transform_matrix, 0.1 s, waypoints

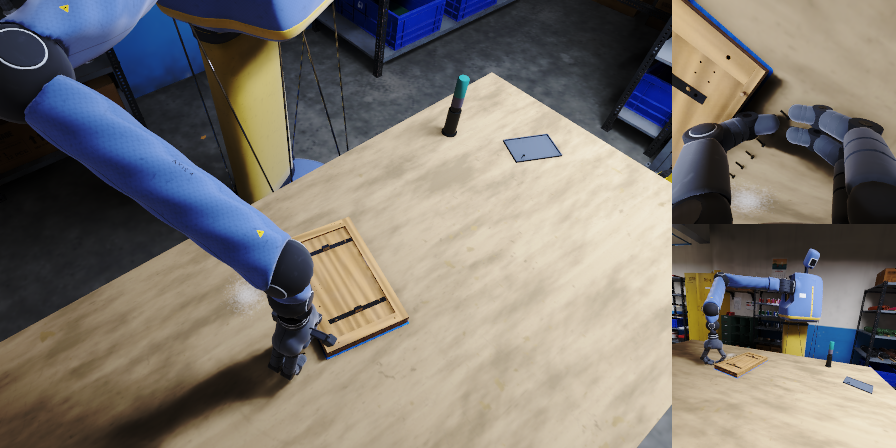R 505 -770 9, 0 0 -100, -4 -100 0, 9, tips 0 -17 159, 15 14 161, -15 14 161. Base. Camera 732 -1055 954, -27 53 -80, 89 45 1
matrix: 0.999 -0.036 0.001 0.505 -0.036 -0.999 0.002 -0.770 0.001 -0.002 -1.000 0.009; gripper: 0.009; thumb: 0.000 -0.017 0.159; index: 0.015 0.014 0.161; middle: -0.015 0.014 0.161
base: 0.000 0.000 0.000

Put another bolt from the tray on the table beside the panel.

matrix: 0.999 -0.037 -0.002 0.505 -0.037 -0.999 0.000 -0.770 -0.002 0.000 -1.000 0.024; gripper: 0.008; thumb: 0.000 -0.016 0.159; index: 0.015 0.013 0.160; middle: -0.015 0.014 0.160
